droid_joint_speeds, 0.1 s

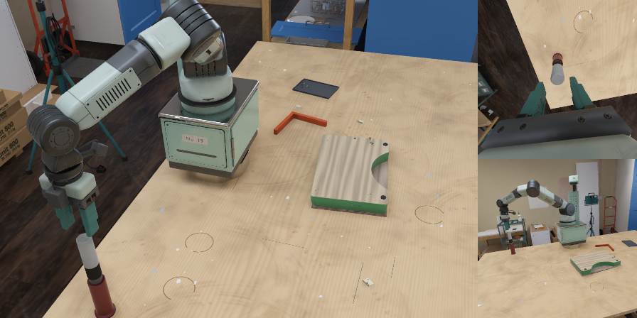R joints 64 54 -54 79 44 69 -28, -41 -601 1027, 0 -1 -100, 100 -7 0, 48. Camera 557 -1236 1749, -30 76 -58, 94 34 -5

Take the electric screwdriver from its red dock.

[0.05, 0.16, 0.15, 0.10, 0.11, -0.26, -0.07, 0.49]
